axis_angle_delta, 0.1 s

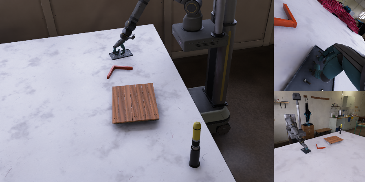R 578 15 766, -2 21 -98, 99 12 0, 5, tips 15 27 91, 15 52 92, 5 37 62. Base. Camera 711 1849 1802, -10 -80 -59, -98 17 -6

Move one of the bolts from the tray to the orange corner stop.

position: -0.1 0.1 -0.3; gripper: 0.4; thumb: 0.0 0.0 -0.1; index: 0.0 0.0 0.0; middle: 0.0 0.0 0.0
